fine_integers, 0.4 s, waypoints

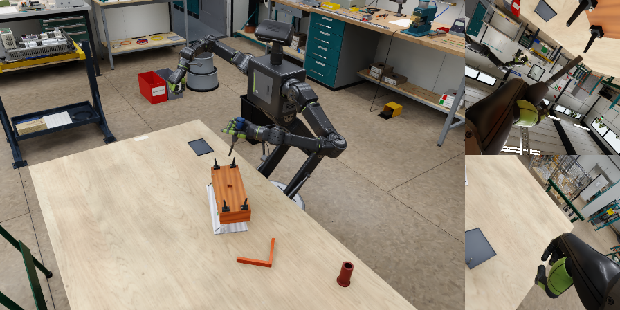R 441 -300 252, 0 0 -100, 94 34 0, 1, tips 18 35 106, 18 59 108, 6 43 74, -10 40 66, -21 39 59. L 495 263 324, 91 -35 21, 28 91 30, 0, tips 15 -43 124, 17 -53 123, 6 -42 77, -10 -38 74, -22 -36 71. Base. Camera 1194 1400 1103, -45 -69 -56, -84 54 2
44111,-29990,25248,-18094,-25676,4,144,1777,3466,10642,1832,5893,10788,622,4328,7418,-960,3997,6563,-2118,3888,5942,49544,26332,32382,4470,12825,-459,0,1544,-4296,12392,1675,-5270,12320,587,-4185,7694,-960,-3838,7392,-2246,-3646,7138,0,0,0

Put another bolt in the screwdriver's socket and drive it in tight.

44063,-30045,25248,-18087,-25673,-18,125,1759,3498,10652,1894,5891,10822,642,4311,7398,-962,3997,6533,-2130,3881,5946,54919,25755,35135,2712,15327,622,0,1824,-5766,11811,1871,-4067,11747,589,-4245,7266,-974,-4054,6579,-2073,-3880,5958,-11,13,-1
